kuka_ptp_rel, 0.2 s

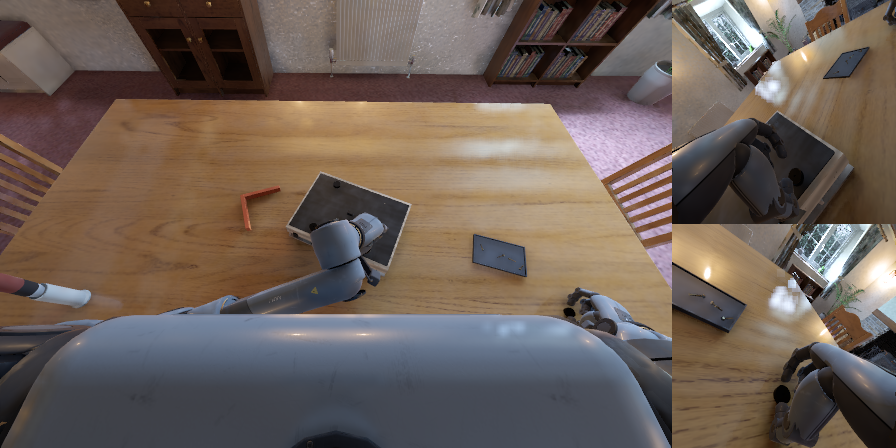R joints -50 24 31 110 42 -39 4, 189 -623 2, 3 -1 -100, 82 -58 3, 16, tips 17 24 108, 26 68 109, 6 44 75, -13 40 67. L joints 8 21 -67 126 -6 -76 35, 345 -81 96, 3 -2 -100, -77 64 -4, 16, tips 18 -24 108, 26 -68 109, 6 -44 75, -13 -40 66. Torso joints 674. Base. Head 0 62. Camera 114 0 649, 47 0 -88, 0 -100 0

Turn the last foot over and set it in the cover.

R: GRIP(10.4)
R: SET_thumb({thumb_x -0.2, thumb_y 4.8, thumb_z -0.3})
R: SET_index({index_x -1.0, index_y -5.1, index_z -0.1})
L: GRIP(15.9)
